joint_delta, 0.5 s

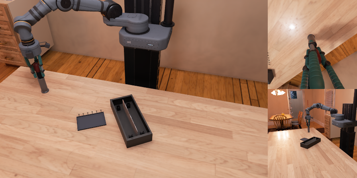R joints 85 -42 62 57 -20 73 -62, 436 -489 133, 0 0 -100, 0 -100 0, 34. Torso joints 784. Base. Camera 1294 323 886, -74 -21 -64, -27 96 -1

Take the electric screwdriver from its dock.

R497504502496500502498466 B500500500
